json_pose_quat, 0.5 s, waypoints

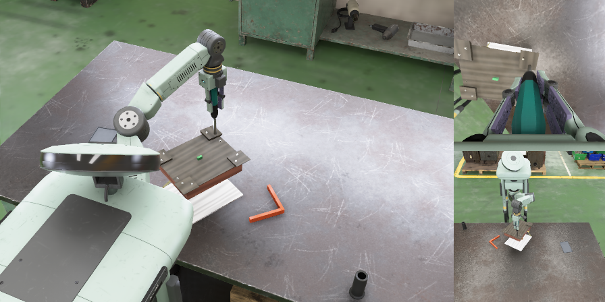R 810 42 327, -1 -1 -100, 93 -38 -1, 27. Base. Camera -470 -560 1448, 67 29 -69, 39 -92 -1
{"arm": {"position": [0.810, 0.042, 0.327], "rotation": [0.001, 0.830, 0.558, -0.007], "gripper": 0.027}, "base": [0.000, 0.000, 0.000]}

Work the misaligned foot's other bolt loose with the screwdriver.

{"arm": {"position": [0.810, 0.042, 0.328], "rotation": [-0.001, 0.829, 0.559, -0.008], "gripper": 0.000}}
